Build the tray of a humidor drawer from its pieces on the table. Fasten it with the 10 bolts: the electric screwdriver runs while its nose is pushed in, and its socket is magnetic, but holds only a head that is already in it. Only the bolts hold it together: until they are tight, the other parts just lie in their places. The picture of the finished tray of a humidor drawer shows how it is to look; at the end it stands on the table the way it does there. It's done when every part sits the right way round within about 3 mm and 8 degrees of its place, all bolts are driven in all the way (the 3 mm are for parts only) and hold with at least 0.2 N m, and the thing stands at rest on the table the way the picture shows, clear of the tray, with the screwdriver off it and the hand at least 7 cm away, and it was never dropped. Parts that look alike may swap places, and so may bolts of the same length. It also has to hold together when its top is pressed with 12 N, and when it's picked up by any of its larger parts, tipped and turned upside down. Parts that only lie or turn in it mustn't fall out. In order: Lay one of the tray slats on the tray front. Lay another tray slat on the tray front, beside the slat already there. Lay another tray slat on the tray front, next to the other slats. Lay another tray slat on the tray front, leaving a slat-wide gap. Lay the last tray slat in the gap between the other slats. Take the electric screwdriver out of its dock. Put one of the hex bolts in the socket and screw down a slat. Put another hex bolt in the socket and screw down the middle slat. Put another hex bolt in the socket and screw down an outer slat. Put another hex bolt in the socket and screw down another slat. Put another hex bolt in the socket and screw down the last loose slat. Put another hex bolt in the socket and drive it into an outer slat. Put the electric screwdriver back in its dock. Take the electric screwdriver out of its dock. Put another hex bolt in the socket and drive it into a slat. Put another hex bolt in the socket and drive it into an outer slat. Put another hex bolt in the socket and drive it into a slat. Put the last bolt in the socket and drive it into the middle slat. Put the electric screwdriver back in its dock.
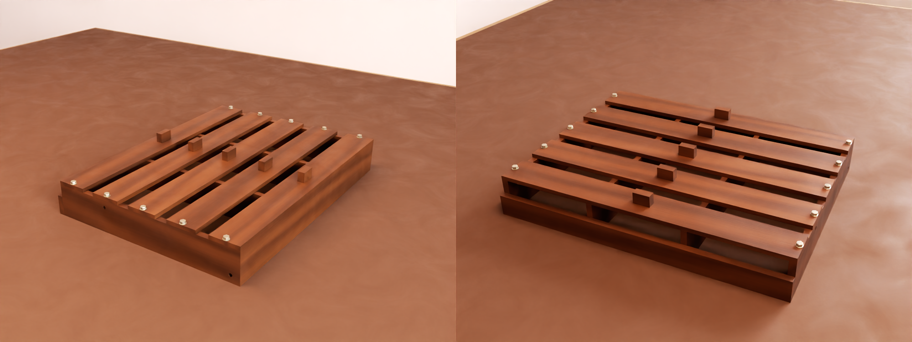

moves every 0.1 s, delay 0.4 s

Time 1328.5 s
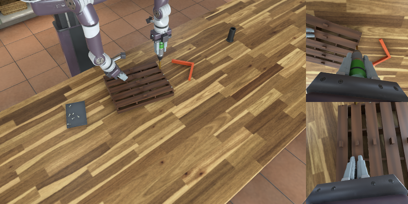C551 R465741491546585526550499414010e430624481 L511713512500600500586500551033e501587521

hold
hold
hold
hold
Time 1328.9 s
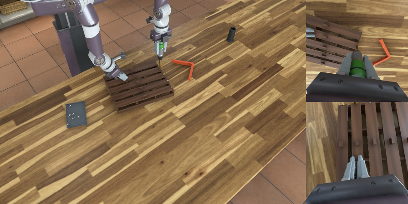C551 R465741491546585526550499414010e430624481 L511713512500600500586500551033e501587521

hold
hold
hold
hold
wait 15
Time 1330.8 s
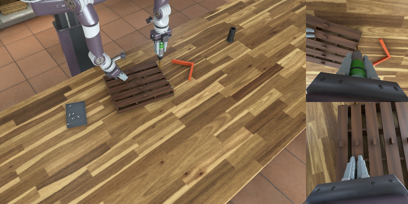C551 R465741491546585526550499414010e430624481 L511713512500600500586500551033e501587521

hold
hold
hold
hold
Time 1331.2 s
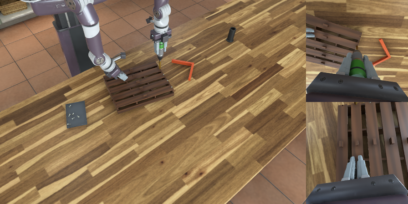C551 R465741491546585526550499414010e430624481 L511713512500600500586500551033e501587521

hold
hold
hold
hold
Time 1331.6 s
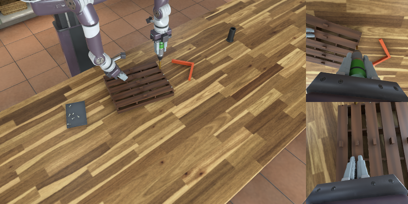C551 R465741491546585526550499414010e430624481 L511713512500600500586500551033e501587521

hold
hold
hold
hold
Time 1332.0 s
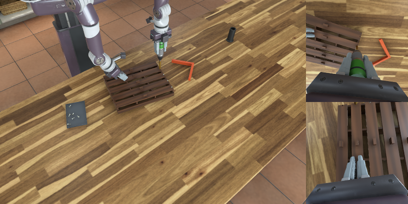C551 R465741491546585526550499414010e430624481 L511713512500600500586500551033e501587521

hold
hold
hold
hold
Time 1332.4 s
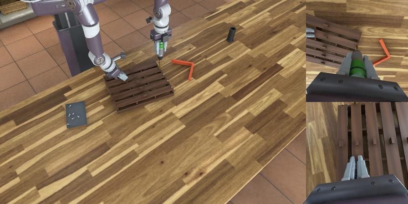C551 R465741491546585526550499414010e430624481 L511713512500600500586500551033e501587521

hold
hold
hold
hold
hold
